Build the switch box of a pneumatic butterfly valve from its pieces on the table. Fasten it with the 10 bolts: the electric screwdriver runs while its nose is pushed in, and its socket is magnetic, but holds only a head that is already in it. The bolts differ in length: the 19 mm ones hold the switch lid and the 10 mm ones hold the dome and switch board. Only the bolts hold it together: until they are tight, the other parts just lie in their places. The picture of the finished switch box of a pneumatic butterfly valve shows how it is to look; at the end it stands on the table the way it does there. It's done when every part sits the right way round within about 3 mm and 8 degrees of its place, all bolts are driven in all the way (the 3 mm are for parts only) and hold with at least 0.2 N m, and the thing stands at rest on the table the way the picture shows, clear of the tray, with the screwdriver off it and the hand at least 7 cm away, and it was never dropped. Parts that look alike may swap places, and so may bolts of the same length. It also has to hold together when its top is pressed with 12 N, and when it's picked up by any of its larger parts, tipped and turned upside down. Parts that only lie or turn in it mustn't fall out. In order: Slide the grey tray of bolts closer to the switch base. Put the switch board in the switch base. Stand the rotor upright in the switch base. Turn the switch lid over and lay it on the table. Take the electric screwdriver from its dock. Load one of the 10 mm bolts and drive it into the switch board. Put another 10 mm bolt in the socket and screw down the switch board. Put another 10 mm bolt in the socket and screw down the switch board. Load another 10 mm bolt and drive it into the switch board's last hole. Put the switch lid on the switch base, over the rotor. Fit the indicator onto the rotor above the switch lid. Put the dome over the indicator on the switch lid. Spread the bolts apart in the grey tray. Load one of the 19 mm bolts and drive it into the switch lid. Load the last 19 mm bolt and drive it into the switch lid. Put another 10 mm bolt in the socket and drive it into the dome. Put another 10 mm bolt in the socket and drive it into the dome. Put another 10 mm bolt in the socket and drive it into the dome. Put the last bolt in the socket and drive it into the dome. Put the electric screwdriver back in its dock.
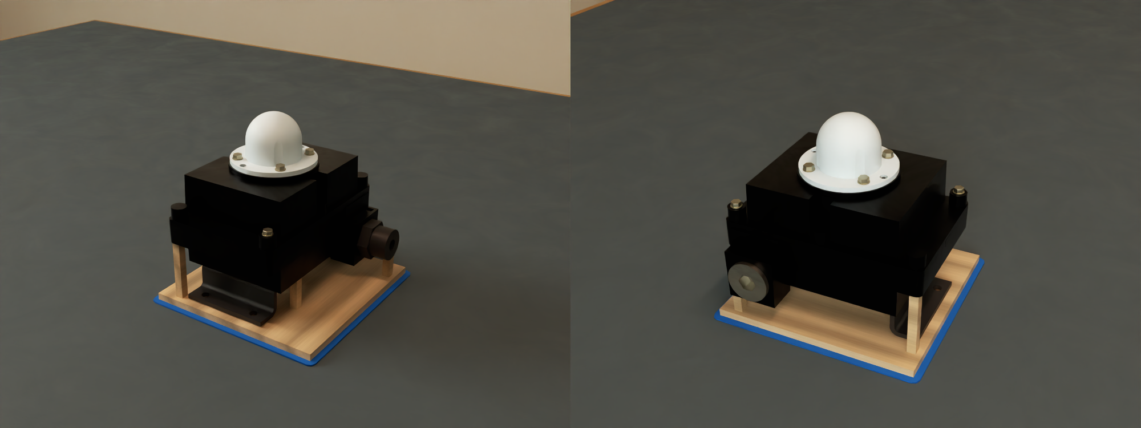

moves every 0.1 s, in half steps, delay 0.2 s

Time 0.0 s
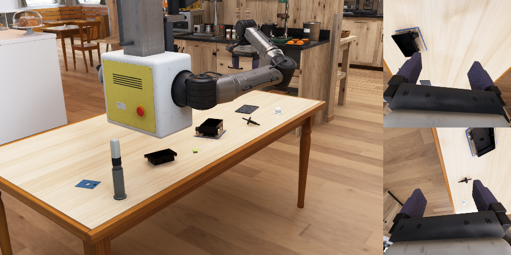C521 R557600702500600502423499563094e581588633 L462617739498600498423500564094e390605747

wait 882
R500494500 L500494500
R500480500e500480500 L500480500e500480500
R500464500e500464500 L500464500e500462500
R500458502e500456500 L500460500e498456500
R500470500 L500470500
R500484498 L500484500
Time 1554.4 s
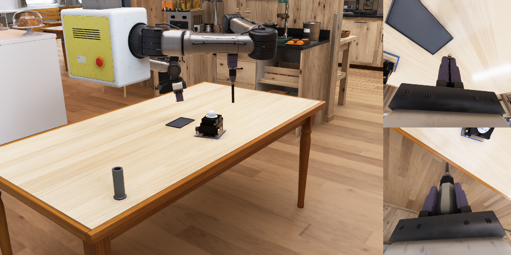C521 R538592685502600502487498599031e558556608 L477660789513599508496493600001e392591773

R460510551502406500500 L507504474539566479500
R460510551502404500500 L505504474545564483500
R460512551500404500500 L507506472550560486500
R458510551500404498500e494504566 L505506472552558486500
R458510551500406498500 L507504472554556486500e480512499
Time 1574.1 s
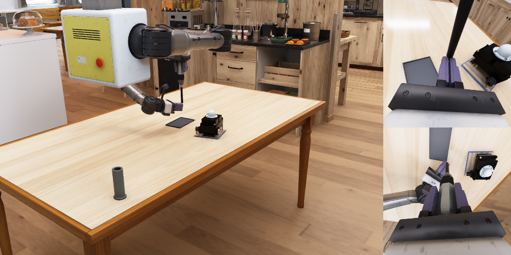C521 R478612757502600500600498491031e526564688 L481659754587520545547498412001e381603769

R500498500498432500500e500466502
R500496500498456500500e500456504 L500500500
R502496500500482498500
hold
hold
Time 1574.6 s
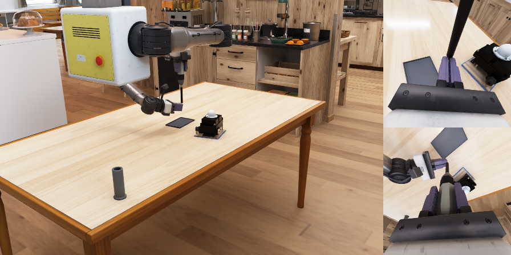C521 R479612756501600501583499556031e527558689 L481660754587520545547498412001e381604769

hold
hold
hold
hold
hold
hold
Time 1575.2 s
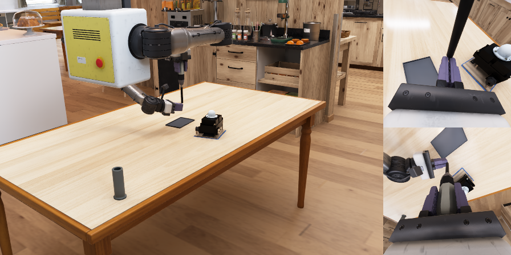C521 R479612756501600502583498556031e527557689 L481659754587520545547498412001e381603769

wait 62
L500500500498500500514
L500500500498500500508
hold
hold
L498500500
L494504498
L488506494
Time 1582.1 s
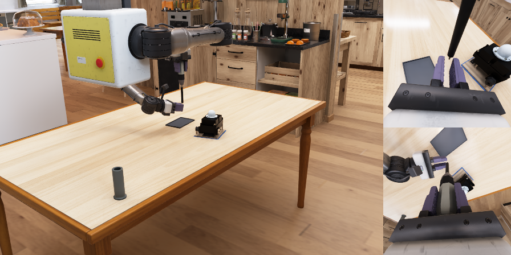C521 R479611756501600501583498556031e527557689 L481659754587521545547497412013e380603769

L486508492
L486508492
L492506496
hold
hold
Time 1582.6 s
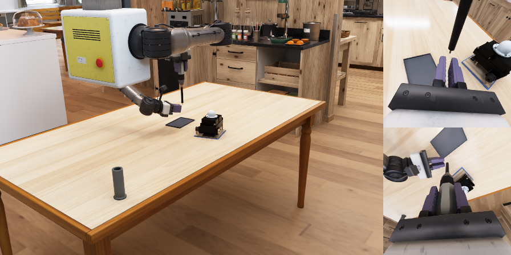C521 R479611756501600501583498556031e527557689 L479661753587521545547497412009e379604768

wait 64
R504496496500502500500
R516494487500506500500
R535490471500514500500
R558486450500524500500
R574484436500532500500
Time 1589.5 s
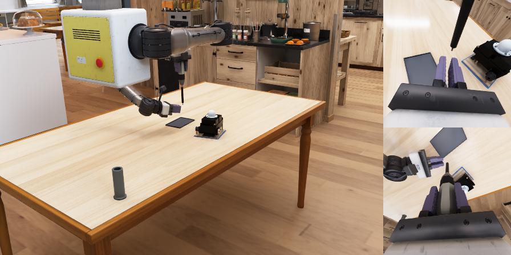C521 R480611755501600501583498555031e528557688 L478661753587521545547497412009e378605768

R584484431500536500500e567486420
R586484431500538500500
R588484429500538500500
R588488427500538500500e553490408
R584488429500536500500
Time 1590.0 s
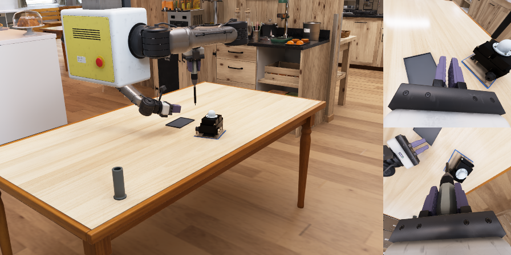C521 R498608740502600502595498531031e543555670 L478661753587521545547497412009e378604768

R572490438500532500500
R551492456498524500500
R531494473498514500500
R512496488500506500500
R504498496
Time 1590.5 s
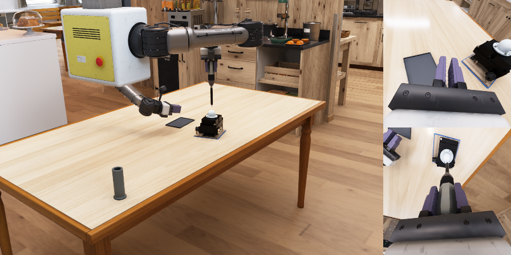C521 R517605724502600501600498502031e553553649 L478661753587521545547497412009e379604768

hold
hold
hold
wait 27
R502506500
R502518500
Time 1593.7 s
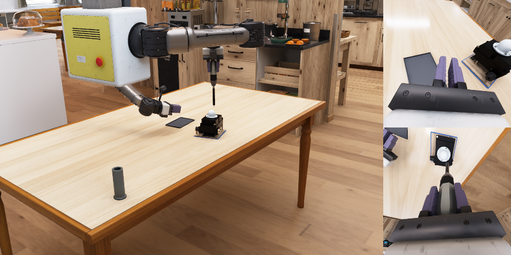C521 R518605722502600501600498499031e554553647 L478661753587521545547497412009e379604768

R500538500
R500550500e498520504
R500546500
R500532500
R500516500
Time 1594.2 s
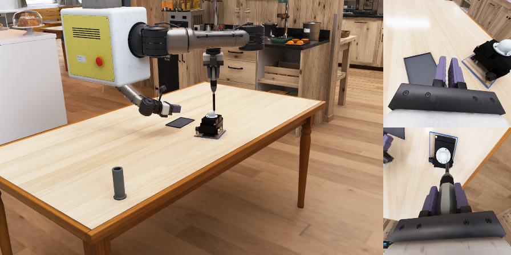C521 R519613722502600501600498499031e554557647 L478661753587521545547497412009e379604768

hold
hold
hold
hold
hold
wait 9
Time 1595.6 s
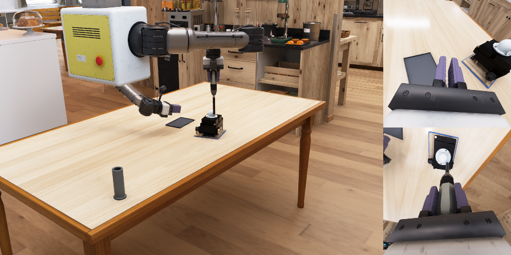C521 R519617722502600501600498499031e554559647 L478661753587521545547497412009e379604767

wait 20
R498500502
hold
R498500500
R500500500
R500500500500500502500
hold
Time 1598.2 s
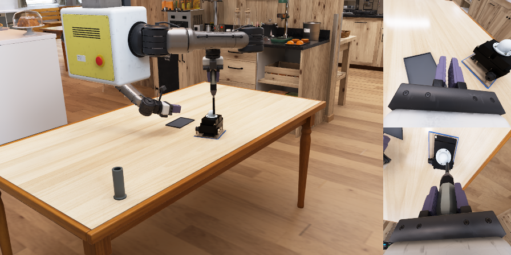C521 R518617722502600501600498499031e554559648 L478661753587521545547497412009e379604767

hold
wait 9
R502500500
R502502500
R502502500
hold
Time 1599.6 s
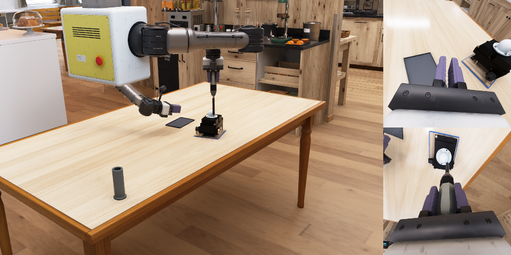C521 R518618722501600501600499499031e554559648 L478661753587521545547497412009e379604767

R500500500
R500502502
hold
R500502502
R502500500
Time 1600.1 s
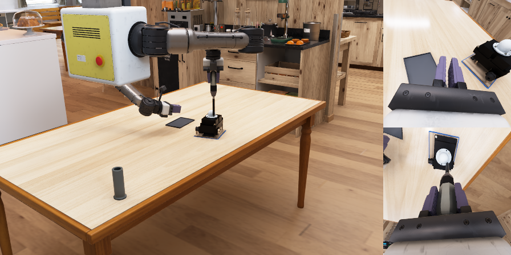C521 R518619722501600500600499499031e553560648 L478661753587521545547497412009e379604767

hold
hold
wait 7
R500502500
R500508500
R500510500
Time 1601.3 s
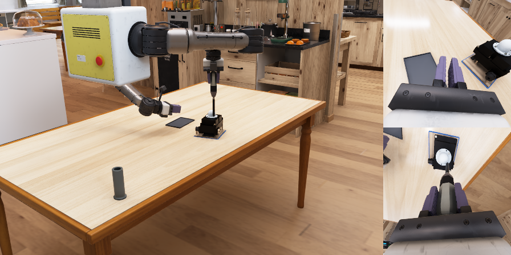C521 R518619722501600501600499499031e553560648 L478661753587521545547497412009e379604767

R500510502
R500510500
R498510498502500498500
hold
R500510498
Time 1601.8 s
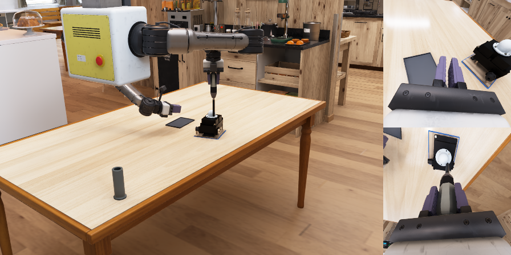C521 R518620722501600500600499499031e553561648 L478661753587521545547497412009e379604767

R500510498
hold
hold
R500510498
R500512498
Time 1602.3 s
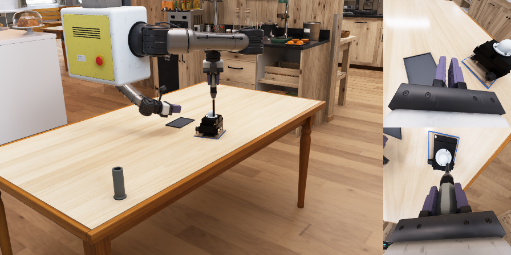C521 R518621722502600501600498499031e553561648 L478661753587521545547497412009e379604767

hold
hold
hold
R500512498
hold
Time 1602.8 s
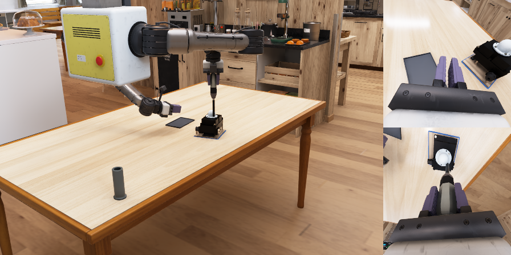C521 R518621722502600501600498499031e553561648 L478661753587521545547497412009e379604767

hold
hold
hold
R500512498
hold
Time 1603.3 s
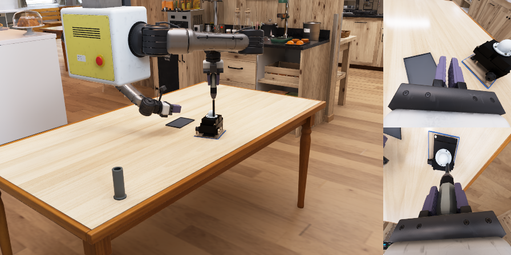C521 R518621722501600501600499499031e553561648 L478661753587521545547497412009e379604767

hold
hold
hold
hold
hold
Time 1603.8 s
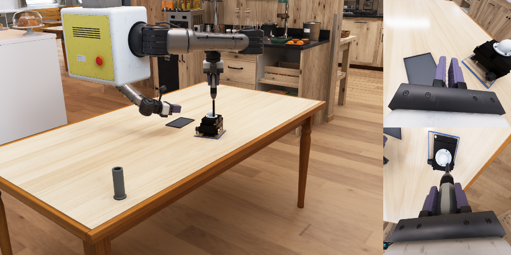C521 R518621722501600501600499499031e553561648 L478661753587521545547497412009e379604767

R500512500
hold
hold
R498512498
hold
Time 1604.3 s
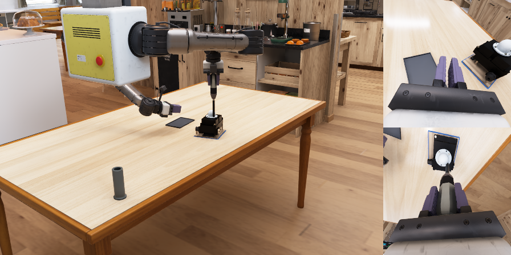C521 R518621722501600500600499499031e553561648 L478661753587520545547497412009e379604767

hold
hold
hold
R500512498
hold
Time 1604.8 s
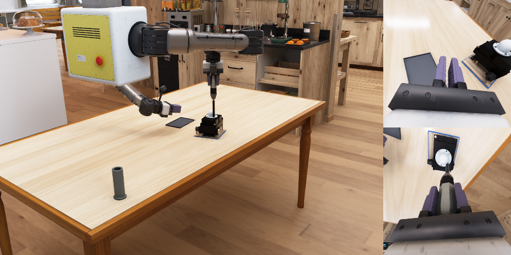C521 R518622722502600501600498499031e553561648 L478661753587521545547497412009e379604767

hold
hold
hold
hold
hold
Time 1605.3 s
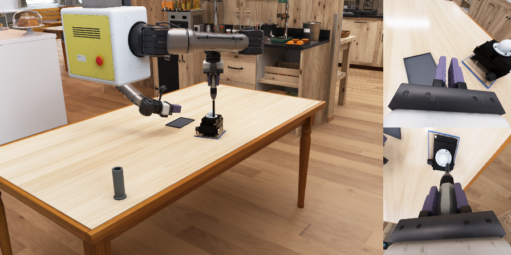C521 R518622722502600501600498499031e553561648 L479661753587520545547497412009e379604767

hold
hold
R500510498
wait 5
R500512498
hold
hold
hold
R498510498
hold
